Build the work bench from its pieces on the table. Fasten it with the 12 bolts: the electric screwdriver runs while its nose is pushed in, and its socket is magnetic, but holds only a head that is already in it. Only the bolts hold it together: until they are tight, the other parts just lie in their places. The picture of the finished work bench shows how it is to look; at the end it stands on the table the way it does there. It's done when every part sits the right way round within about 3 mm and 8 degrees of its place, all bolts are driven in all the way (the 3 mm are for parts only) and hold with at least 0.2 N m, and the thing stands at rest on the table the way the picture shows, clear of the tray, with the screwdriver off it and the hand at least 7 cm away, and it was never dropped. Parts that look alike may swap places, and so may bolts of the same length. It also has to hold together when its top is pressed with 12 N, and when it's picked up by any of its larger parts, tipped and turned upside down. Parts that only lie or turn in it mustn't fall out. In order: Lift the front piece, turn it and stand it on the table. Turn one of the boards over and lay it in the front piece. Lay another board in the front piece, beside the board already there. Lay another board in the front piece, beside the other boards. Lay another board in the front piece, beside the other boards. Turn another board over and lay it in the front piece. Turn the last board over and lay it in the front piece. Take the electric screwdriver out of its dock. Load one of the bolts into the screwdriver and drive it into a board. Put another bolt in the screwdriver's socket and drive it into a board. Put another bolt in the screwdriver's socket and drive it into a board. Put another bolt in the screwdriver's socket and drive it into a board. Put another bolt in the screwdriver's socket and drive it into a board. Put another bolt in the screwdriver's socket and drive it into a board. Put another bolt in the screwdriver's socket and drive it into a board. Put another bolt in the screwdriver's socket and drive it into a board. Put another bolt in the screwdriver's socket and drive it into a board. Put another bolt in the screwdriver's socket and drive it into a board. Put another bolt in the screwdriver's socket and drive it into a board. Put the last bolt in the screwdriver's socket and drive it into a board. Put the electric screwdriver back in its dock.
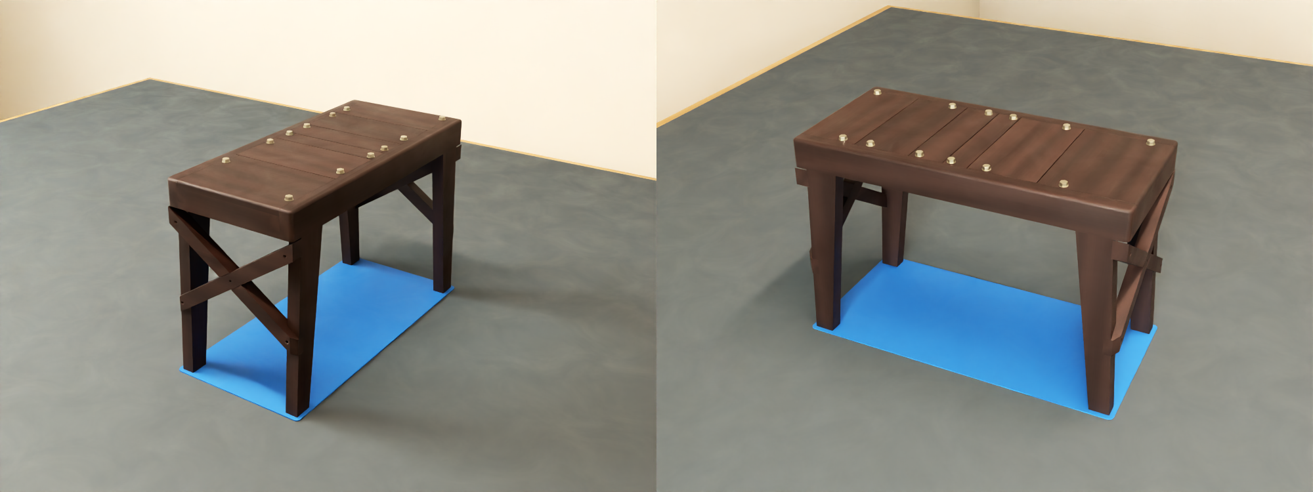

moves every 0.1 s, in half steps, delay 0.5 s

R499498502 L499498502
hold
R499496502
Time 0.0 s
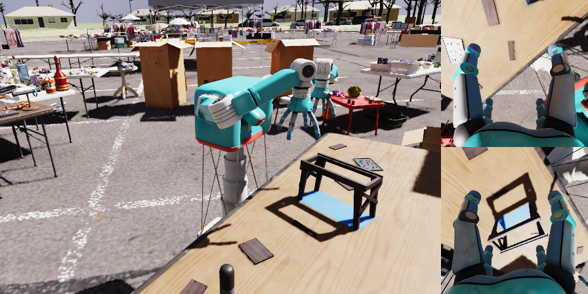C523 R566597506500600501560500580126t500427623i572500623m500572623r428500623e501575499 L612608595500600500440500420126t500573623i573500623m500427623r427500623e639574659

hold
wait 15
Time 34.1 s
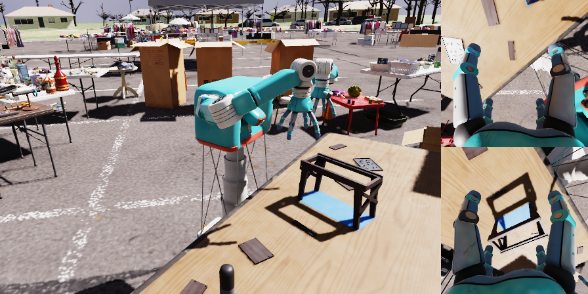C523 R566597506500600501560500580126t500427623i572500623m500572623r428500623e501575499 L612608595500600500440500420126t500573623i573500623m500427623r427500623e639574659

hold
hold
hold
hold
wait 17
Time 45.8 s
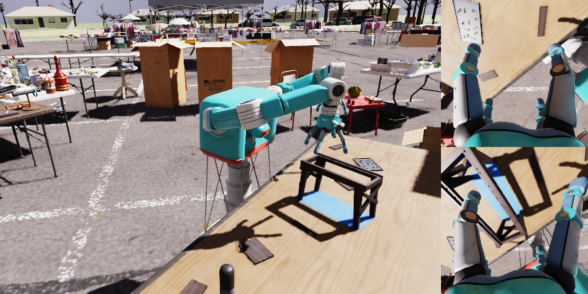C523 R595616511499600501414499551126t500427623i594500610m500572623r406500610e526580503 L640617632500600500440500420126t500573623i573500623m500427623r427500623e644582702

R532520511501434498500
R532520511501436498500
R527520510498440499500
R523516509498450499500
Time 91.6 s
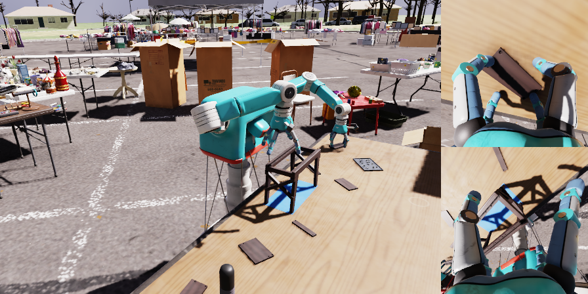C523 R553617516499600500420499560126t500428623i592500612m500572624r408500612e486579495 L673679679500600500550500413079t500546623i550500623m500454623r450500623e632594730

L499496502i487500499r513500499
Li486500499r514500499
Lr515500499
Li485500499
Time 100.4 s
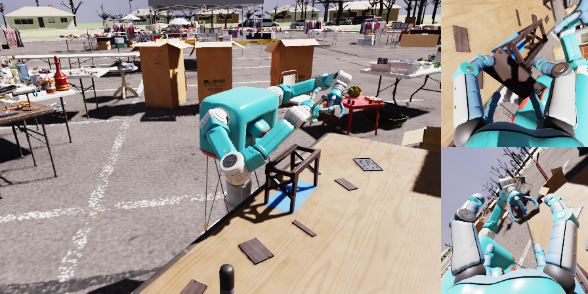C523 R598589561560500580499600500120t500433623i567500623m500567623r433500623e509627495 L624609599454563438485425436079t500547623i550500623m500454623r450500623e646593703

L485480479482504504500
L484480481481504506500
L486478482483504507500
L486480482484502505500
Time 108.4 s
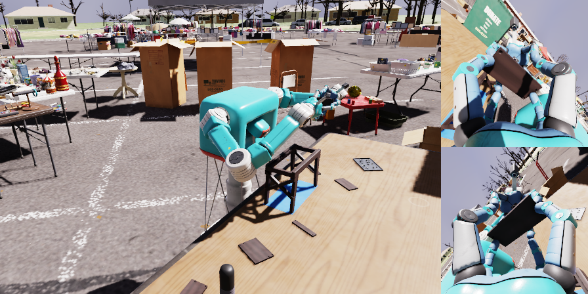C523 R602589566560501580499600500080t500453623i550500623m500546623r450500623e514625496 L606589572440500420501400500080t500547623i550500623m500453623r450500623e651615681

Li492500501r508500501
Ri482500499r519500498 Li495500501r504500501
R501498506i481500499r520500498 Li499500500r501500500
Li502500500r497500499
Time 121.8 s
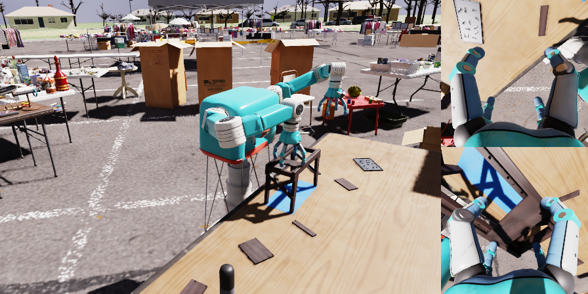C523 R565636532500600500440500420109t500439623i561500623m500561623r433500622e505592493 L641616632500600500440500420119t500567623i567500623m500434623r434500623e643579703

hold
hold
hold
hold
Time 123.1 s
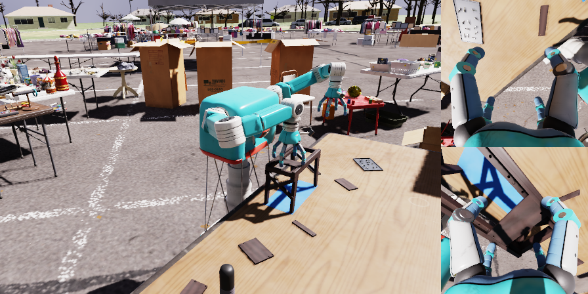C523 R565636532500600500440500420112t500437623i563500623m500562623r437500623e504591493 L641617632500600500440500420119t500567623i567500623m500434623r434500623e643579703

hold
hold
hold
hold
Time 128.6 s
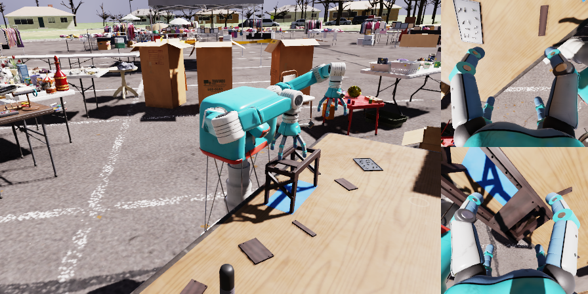C523 R562626529500600500440500420124t500431623i569500623m500569623r431500623e501587493 L641617632500600500440500420119t500567623i567500623m500434623r434500623e643579703

R483480480
R491488489
hold
R498496499
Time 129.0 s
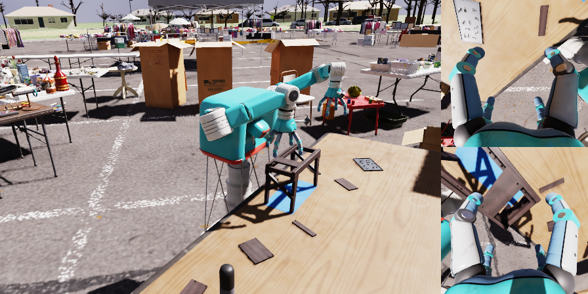C523 R556619520499600500440500420124t500431623i569500623m500569623r431500623e491584493 L641616632500600500440500420119t500567623i567500623m500434623r434500623e643579703

hold
hold
hold
R500496503 L498496503 B498500504
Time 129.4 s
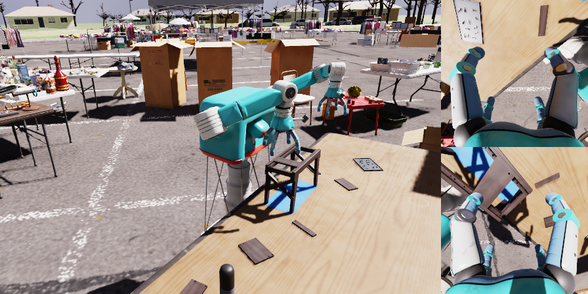C523 R553617516499600501440500420124t500431623i569500623m500569623r431500623e488584493 L641616632500600500440500420119t500567623i567500623m500434623r434500623e643579703

R506496505500498500500 L499496509500498500500 B494500512
R516496509500494500500 L498496523500494500500 B490500522
R523496512498492499500 L495496534500492500500 B486500531
R529496514498492499500 L497496538500492500500 B482501539
R533496516500492500500 L497498538500492500500 B478502547
R531496518500494500500 L497498538500492500500 B475503557
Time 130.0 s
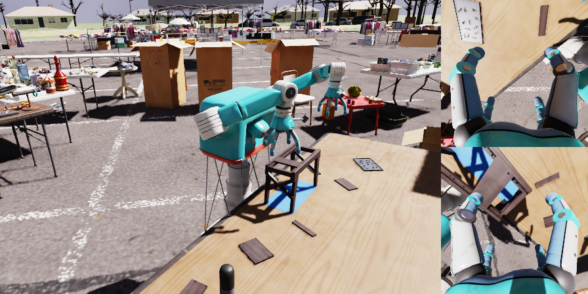C523 R554617517499600501440500420124t500431623i569500623m500569623r431500623e490584494 L640617633500600500440500420119t500567623i567500623m500434623r434500623e640579706

R532498524500492500500 L494496542500492500500 B472503570
R537498527500490500500 L490496547500492500500 B469503582
R539496531500490500500 L489498549500490500500 B466504593
R534496532500490497500e539492518 L489498546500490500500 B464505600
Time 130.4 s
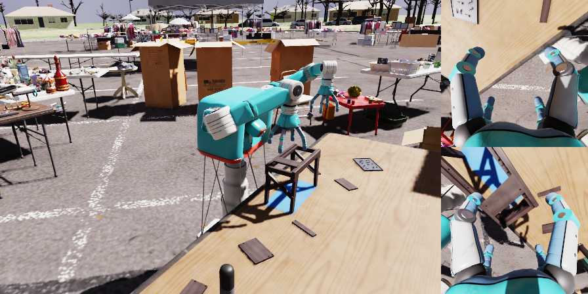C523 R563616526499600500452499412124t500431623i569500623m500569623r431500623e503584496 L633616653500600500452500412119t500567623i567500623m500434623r434500623e623579726

R526498529500492497500 L486496539500492500500 B462506604
R517498525500494500500 L488496531501494498500 B462508607
R511498518500496500500 L491498523500496500500 B462510609
R510496517500496500500 L495496516500496500500 B462510612
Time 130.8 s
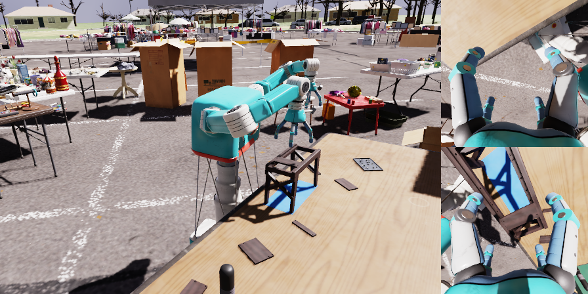C523 R573617544498600500471500404124t500431623i569500623m500569623r431500623e522584504 L615616683500600500471500404119t500567623i567500623m500434623r434500623e587579754

R504496515 L492496514 B463511613
R501496508 L494496508 B464514609
R500498503 L502498504 B464515608
R497498500 B465516607
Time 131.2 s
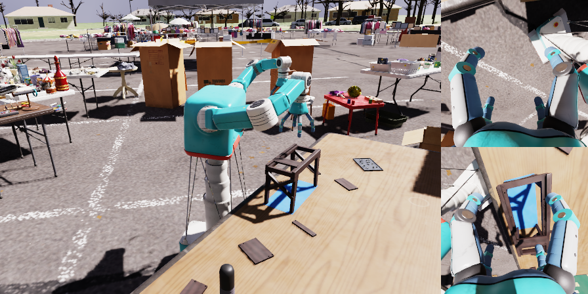C523 R580617572499600500499500400124t500431623i569500623m500569623r431500623e540584520 L582616717500600500499500400119t500567623i567500623m500434623r434500623e534578777

R494496498501502498500 L503496500500502500500 B467518601
R495498494 L510496497500504500500 B469520596
R495498489500504500500 L514496495500504500500 B472521592
R493498485500504500500 L515496493500504500500 B474523586
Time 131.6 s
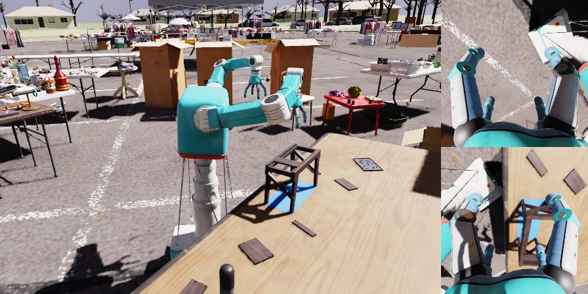C523 R579616598499600499524500403124t500431623i569500623m500569623r431500623e553583537 L544617739500600500524500403119t500567623i567500623m500434623r434500623e482578784

R496498482500506500500 L519498494500504500500 B476524578
R495498476500506500500 L520498493500506500500 B479525570
R496496475500506500500 L524496490500506500500 B483526562
R496498475500506500500 L529498491500508500500 B487527555
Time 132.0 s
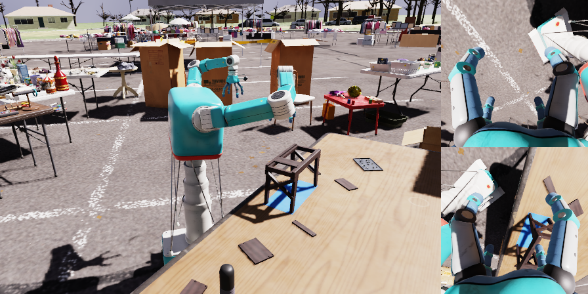C523 R571617617500600500542500409124t500431623i569500623m500569623r431500623e559583550 L510616749500600500542500409119t500567623i567500623m500434623r434500623e443579780

R496498475499508502500 L529498491500508500500 B490528547
R494498471499508502500 L527498490500508500500
R496498465500510500500 L535496489500508500500 B493530520
R498498459500512500500 L545498489500510500500 B488532505
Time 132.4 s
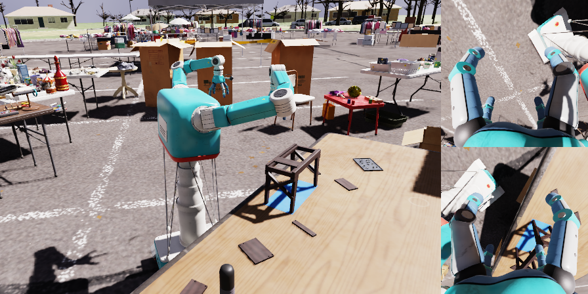C523 R565617625500600500551500414124t500431623i569500623m500569623r431500623e561583556 L491616750500600499551499414119t500567623i567500623m500434623r434500623e424579775

R494496454500510500500 L540496479503512500500 B486531512
R490494480 L507494490501504498500 B491529520
R498496506500498500500 L495498504 B495529519
R504500505499500502500 L505502504 B497529503
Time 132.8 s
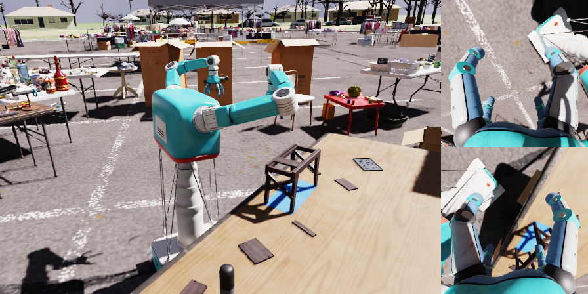C523 R563617628500600499554499416124t500431623i569500623m500569623r431500623e563583555 L485616750500600499553499415119t500567623i567500623m500434623r434500623e422579773

R500498473500506500500 L523496485500506500500 B498529491
R492494457501508498500 L531492478501510498500 B497529482
R493496463500508500500 L535498483500510500500 B497529471
R493498465500508500500 L531498481500508500500e537496493 B497528472
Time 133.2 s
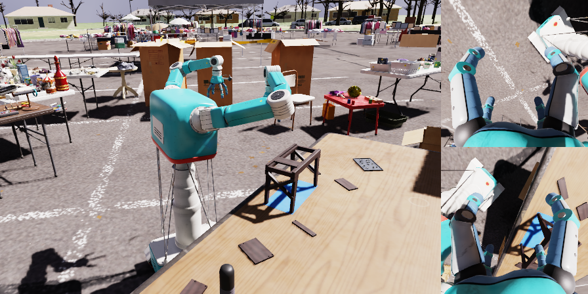C523 R559616620500600499548500412124t500431623i569500623m500569623r431500623e560583551 L489616747500600500549500413119t500567623i567500623m500434623r434500623e422580772

R495498476500506500500e485496477 L521496485 B497527467
R494496478500504500500 L512496487500504500500 B497526463
R496496482500504500500 L511496488500504500500 B497524463
R499498484 L511500488 B497523458
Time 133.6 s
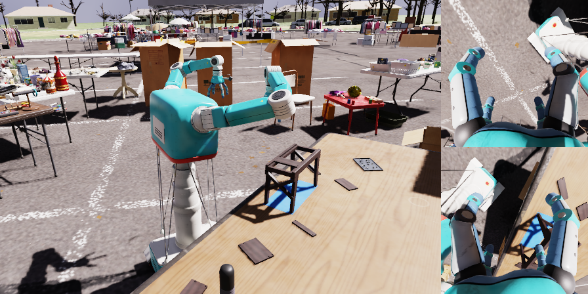C523 R558616611500600499542499409124t500431623i569500623m500569623r431500623e553583540 L498616743501600500541499409119t500567623i567500623m500434623r434500623e436580773

R497496480500504500500 L513498485500504500500 B497522452
R494496478500504500500 L513496482 B497520449
R494498481 L510496483500504500500 B497518447
R496498482500502500500 L510498483 B498516442
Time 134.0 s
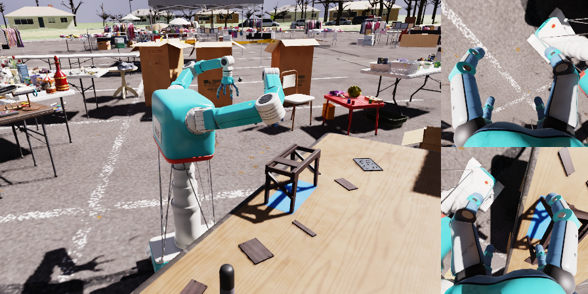C523 R553616595500600499529500404124t500431623i569500623m500569623r431500623e538582526 L512616735500600499528499404119t500567623i567500623m500434623r434500623e454580772

R493496480500504500500 L509498481501504498500 B499514438
R491496479500504500500 L510496480501504498500 B499512433
R489498477500504500500 L510496475500504500500 B499510429
R488498479500504500500 L508496476500504500500 B500508427
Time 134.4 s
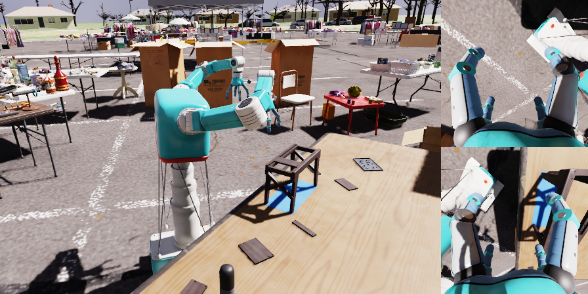C523 R544617577499600499511500401124t500431623i569500623m500569623r431500623e515582510 L528616721500600499511499401119t500567623i567500623m500434623r434500623e479580768

R490496483 L504498481 B500505426
R489496485500502500500 L503498482500502500500 B501503421
R487498483500502500500 L500498480 B502501420
R489498485500502500500 L499498482500502500500 B502498418
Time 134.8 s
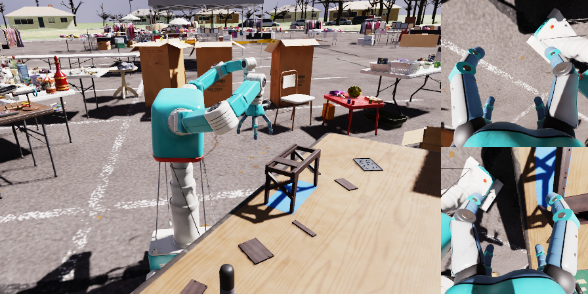C523 R528616556499600500490500401124t500431623i569500623m500569623r431500623e484582498 L543616700500600500489500401119t500567623i567500623m500434623r434500623e507580757

R489496487500502500500 L497498483 B502496416
R489496487500502500500 L496496485500502500500 B502493416
R492498487 L496496485 B502491415
R491498489500502500500 L493496485 B502488414
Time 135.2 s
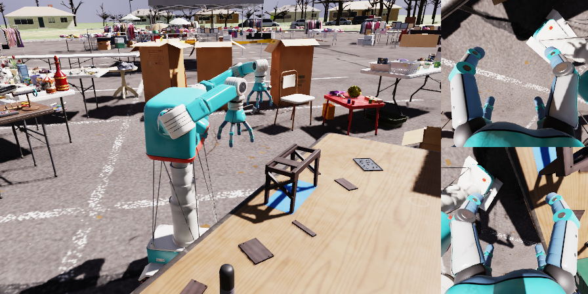C523 R505616537500600500466500406124t500431623i569500623m500569623r431500623e447582493 L555616674500600500466500406119t500567623i567500623m500434623r434500623e535580737

R489496492 L492496487 B502486415
R493496493500500500500 L492498494 B501482420
R500498490500498500500 L493498500 B500479423
R500498490 L492496501498498499500 B500477422
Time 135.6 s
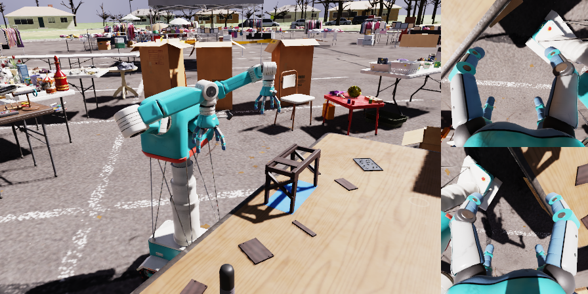C523 R477617524499600500443500418124t500431623i569500623m500569623r431500623e408582499 L561616643500600500443500418119t500567623i567500623m500434623r434500623e559579709

R494496491500498500500 L490496497 B500474422
R490496493 L489498492500500500500 B500471421
R488496496 L489498492 B501468419
R485498497499502502500 L489496492 B502466417
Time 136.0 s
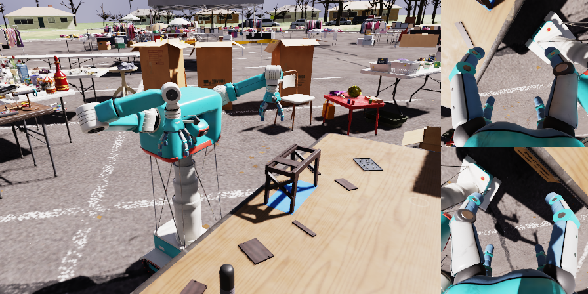C523 R447617518500600501423500437124t500431623i569500623m500569623r431500623e373582515 L559616610500600500423500436119t500567623i567500623m500434623r434500623e576579675

R484498495 L486496492 B504463420
R492498494500500500500 L491498499 B506460427
R504496491501496498500 L499498509500498500500 B507458438
R517496483500492500500 L508498516500494500500 B506456447
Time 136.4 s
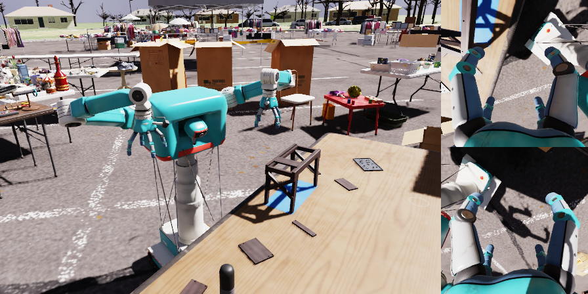C523 R419616520500600501411500455124t500431623i569500623m500569623r431500623e347582537 L549616585500600500410500456119t500567623i567500623m500434623r434500623e583579643

R519496481500492500500 L511496518500492500500 B505453452
R512498484500494500500 L509496514500492500500 B505451455
R504498488500496500500 L503498510 B505449458
R501498491500496500500 L501498508500496500500 B504447461
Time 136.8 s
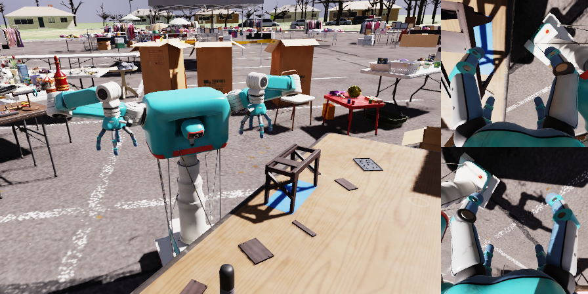C523 R388617531500600501402500482124t500431623i569500623m500569623r431500623e326582567 L531616558500600500402500481119t500567623i567500623m500434623r434500623e581579605

R501498491 L501498508 B503445465
R501496491500496500500 L503496510500496500500 B503443470
R503496490 L504496508 B503441473
R504498488499496502500 L505498506500496500500e506492509 B502439477
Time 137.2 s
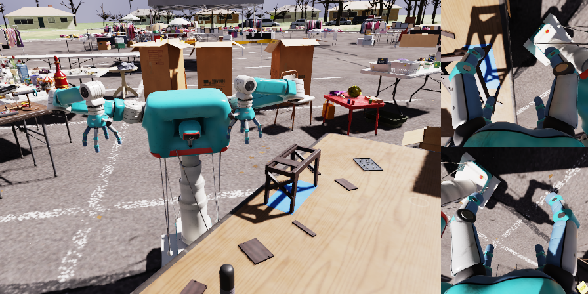C523 R373617539500600501400500497124t500431623i569500623m500569623r431500623e318583586 L518616544500600500400500496119t500567623i567500623m500434623r434500623e576579579

R503498490499496502500e503496492 L504498508 B502438482
R504496491500496500500 L506496509499496502500 B501436487
R504496488500496500500 L509496509 B500435491
R505498489500496500500 L509496509500496500500 B499434490
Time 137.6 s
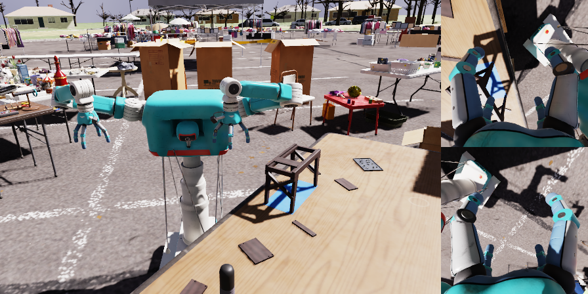C523 R360616549500600501401500510124t500431623i569500623m500569623r431500623e314583603 L504616534500600500400500510119t500567623i567500623m500434623r434500623e568578559

R499494502 L501496508 B499434487
L495496506 B499433489
R499498502 L499498504 B499432497
R508498486500496500500 L514498505500496500500 B499431508
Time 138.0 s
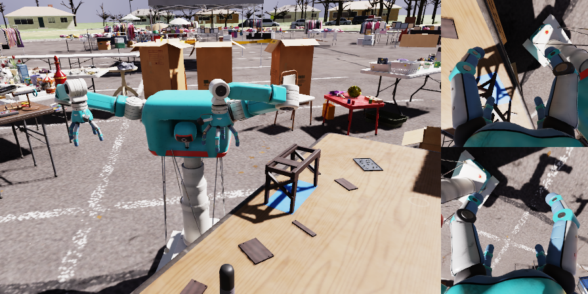C523 R353617553500600501401500517124t500431623i569500623m500569623r431500623e313583611 L496617529500600500401500517119t500567623i567500623m500434623r434500623e564577550

R516496482500494500500 L522496511500494500500 B500431510
R511496488 L515496511500496500500 B504431507
R500498493500498500500 L504498505500498500500 B509431514
R505500486500496500500 L509500501500496500500 B506431520
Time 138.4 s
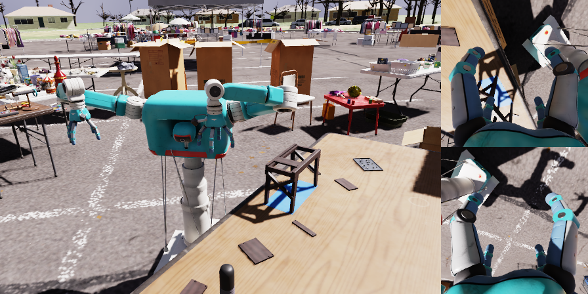C523 R348617558500600501402500522124t500431623i569500623m500569623r431500623e313583618 L490616526500600500403500522119t500567623i567500623m500434623r434500623e559577542

R514496488500496500500 L517496507500496500500 B502431524
R517494493499496502500 L523492516499496502500 B502432525
R506496499 B505433521
R507504488501496498500 L508500499501496498500 B510433541
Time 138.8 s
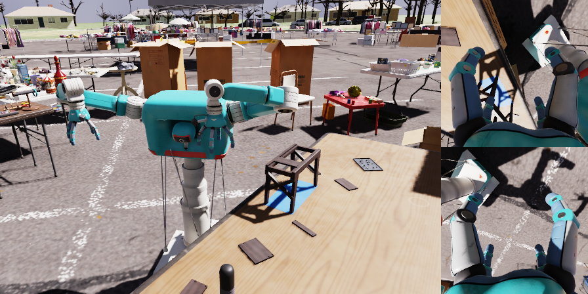C523 R348616555500600501402500521124t500431623i569500623m500569623r431500623e313583613 L490616525500600500402500521119t500567623i567500623m500434623r434500623e560577539

R526498472501492498500 L529498508501492498500 B514434558
R541494463500488500500 L548496522500488500500 B517436569
R540494465499488502500 L547496524500488500500 B520438576
R534498470500492500500 L539498518500490500500 B524441585
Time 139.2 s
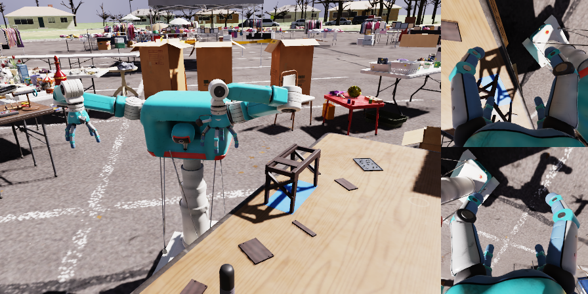C523 R352616548499600500401499516124t500431623i569500623m500569623r431500623e313584604 L495616525499600499401499516119t500567623i567500623m500434623r434500623e564577541

R535498476500492500500 L534498517500492500500 B527443593
R537496483500492500500 L533498519500494500500 B530447598
R534496488500494500500 L530498517500494500500 B531450601
R529498491498496499500 L524498515 B533454605
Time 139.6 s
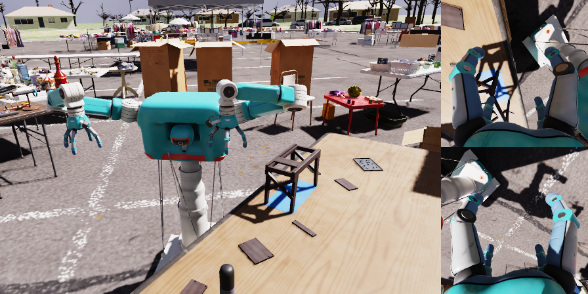C523 R363616527500600501400500501124t500431623i569500623m500569623r431500623e318585573 L508616525500600500400500501119t500567623i567500623m500434623r434500623e576577552

R528498498498496499500 L521496515500496500500 B536458608
R527496500 L521496515 B538462610
R526498502500498500500 L521498512500498500500 B539465612
R524498505499498502500 L519498514500498500500 B539469612
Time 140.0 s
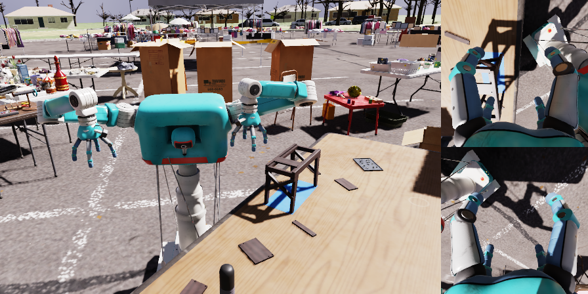C523 R389616497500600501403500476124t500431623i569500623m500569623r431500623e334585529 L530616531500600500403500476119t500567623i567500623m500434623r434500623e589577575

R517496507 L516496512 B540473609
R510496510500500500500 L512496507 B540477607
R509498509 L512498501500502500500 B539480605
R505498511500502500500 L510498503 B538483601
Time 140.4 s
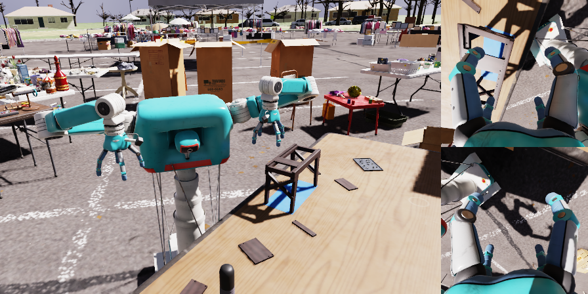C523 R423617471500600501412500452124t500431623i569500623m500569623r431500623e362585487 L550616541500600500412500452119t500567623i567500623m500434623r434500623e594578601

R499496512500504500500 L510496500500504500500 B536486595
R494496508500504500500 L509496494 B534489590
R491496509500504500500 L509496494500504500500 B532491585
R490496507500504500500 L509498491500506500500 B529494578
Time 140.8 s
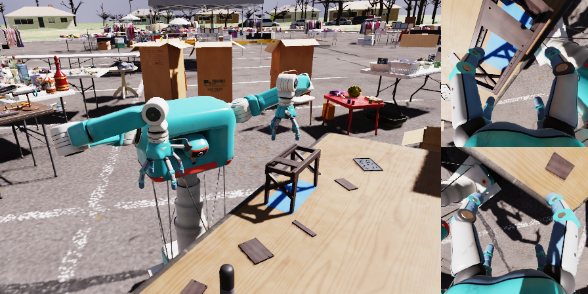C523 R460617456499600500427500432124t500431623i569500623m500569623r431500623e396585454 L567616554500600500427500432119t500567623i567500623m500434623r434500623e593578623

R486498505500506500500 L508498489500506500500 B525495571
R479498505500508500500 L506496485500506500500 B521497557
R468498499500510500500 L508496471500508500500 B517499543
R460496493500512500500 L508498461500512500500 B512500530
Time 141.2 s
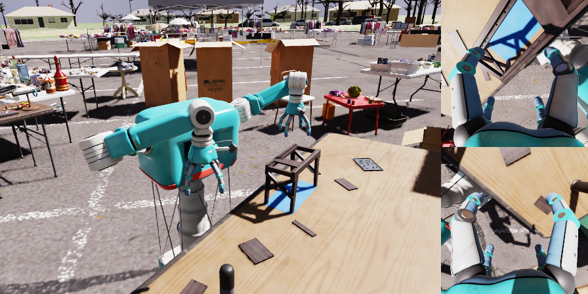C523 R490616449499600500439500421124t500431623i569500623m500569623r431500623e426585434 L578616564500600500439500421119t500567623i567500623m500434623r434500623e589578636

R456496493500512500500 L507498460500512500500 B507501517
R455494494500510500500e451490499 L503496462500512500500
R459496495501510498500 L500494466500510497500
R471496496500508500500 L502496474500508497500e509494474
